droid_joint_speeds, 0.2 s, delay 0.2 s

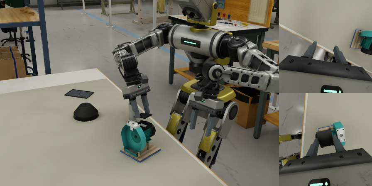R joints 76 4 -71 68 82 -83 145, 498 86 171, -2 37 -93, 100 7 0, 46. L joints 63 66 -54 104 75 -93 33, 465 349 191, 21 0 -98, 0 -100 0, 57. Torso joints 391. Base. Camera 1278 920 724, -62 -68 -38, -74 67 1

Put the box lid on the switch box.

[0.07, -0.23, -0.20, -0.26, -0.14, -0.15, 0.04, 0.63, 0.00, 0.00, 0.00, 0.00, 0.00, 0.00, 0.00, 0.48, 0.000, 0.000, 0.000, 0.00]
